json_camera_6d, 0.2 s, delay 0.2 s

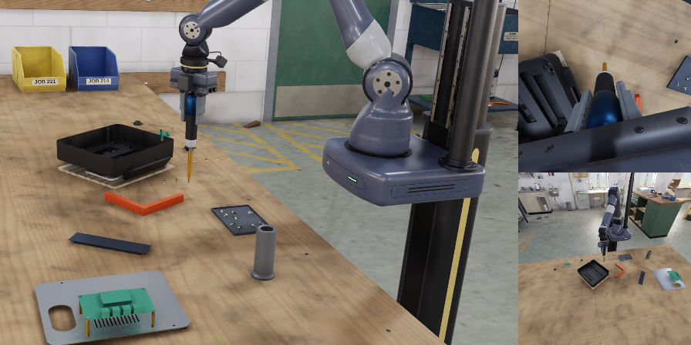R -167 -136 1822, -7 94 33, 86 23 -46, 34. Base. Camera 664, 8 -94 -33
{"arm": {"position": [-0.167, -0.136, 1.822], "rotation": [0.511, -0.252, 0.822, 0.857, 0.229, -0.462], "gripper": 0.034}, "base": [0.000, 0.000, 0.000]}

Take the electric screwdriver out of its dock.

{"arm": {"position": [-0.168, -0.135, 1.822], "rotation": [0.512, -0.252, 0.821, 0.856, 0.230, -0.463], "gripper": 0.000}, "base": [0.000, 0.000, 0.000]}
